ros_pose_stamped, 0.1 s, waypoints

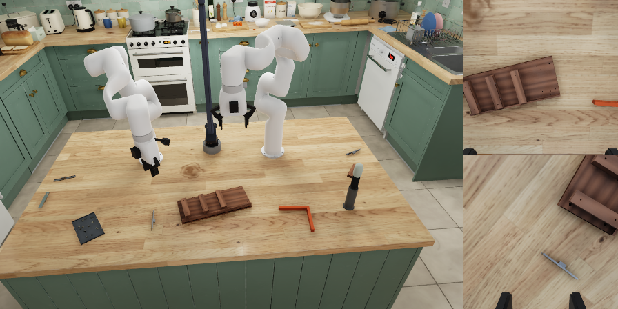R 429 -242 232, 0 0 -100, 74 67 0, 44. L 378 103 381, 0 0 -100, 0 100 0, 89. Camera 1444 44 1028, -80 4 -60, 7 100 -3
right_pose: {position: {x: 0.4288, y: -0.2415, z: 0.2319}, orientation: {x: -0.403, y: -0.915, z: 0.001, w: 0.002}}
right_gripper: {position: 0.0444}
left_pose: {position: {x: 0.3780, y: 0.1030, z: 0.3812}, orientation: {x: 0.000, y: 1.000, z: 0.000, w: 0.002}}
left_gripper: {position: 0.0890}

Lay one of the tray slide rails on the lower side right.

right_pose: {position: {x: 0.4427, y: -0.2465, z: 0.2038}, orientation: {x: -0.623, y: -0.782, z: 0.000, w: 0.000}}
left_pose: {position: {x: 0.3780, y: 0.1029, z: 0.3813}, orientation: {x: 0.000, y: 1.000, z: 0.000, w: 0.002}}
